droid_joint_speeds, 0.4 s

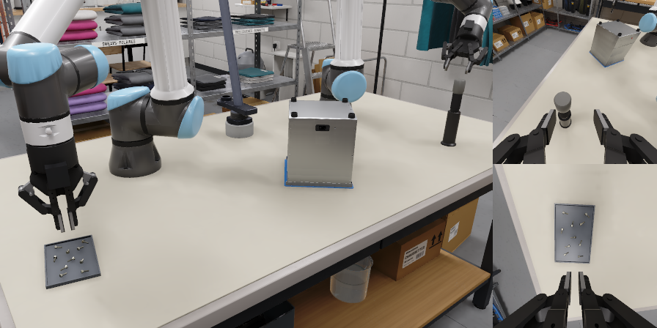R joints -51 9 114 123 90 -41, 477 -720 127, -1 1 -100, 17 99 1, 10. L joints -56 -2 110 72 54 -136, 469 533 250, 23 -73 -65, -94 -35 7, 56. Camera 1220 -866 521, -74 54 -39, 59 81 0

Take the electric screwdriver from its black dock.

[-0.01, 0.01, -0.01, -0.03, -0.02, -0.01, 0.88, -0.03, 0.31, 0.15, 0.30, -0.17, -0.25, 0.35]
